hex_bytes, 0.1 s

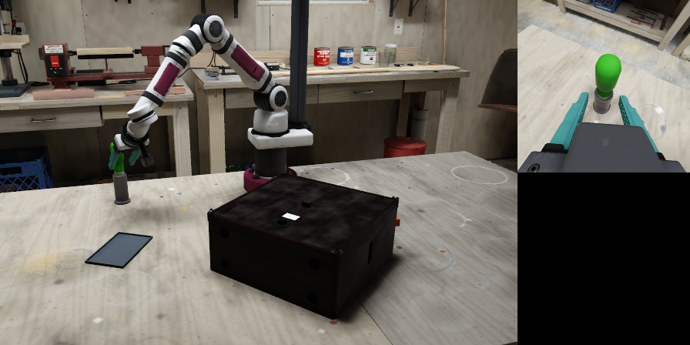R -387 422 1243, -44 69 57, 79 0 61, 48. Camera 553, 0 34 94, 100 0 0

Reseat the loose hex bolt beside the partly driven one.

7C37FA76D7FE7DA7FA5CA
